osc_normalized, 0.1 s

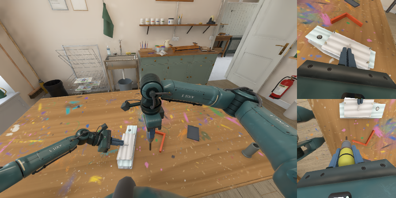R 375 -72 1039, 0 -1 -100, 100 3 0, 34. L 477 80 824, 4 -82 -57, -100 -5 0, 3. Base. Camera 115 -16 1398, 79 -15 -60, -18 -98 0

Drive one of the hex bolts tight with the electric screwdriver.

[0.024, 0.140, 0.014, 0.000, 0.000, 0.000, 1.00, 0.000, 0.000, 0.000, 0.000, 0.000, 0.000, 0.89, 0.000, 0.000, 0.000]
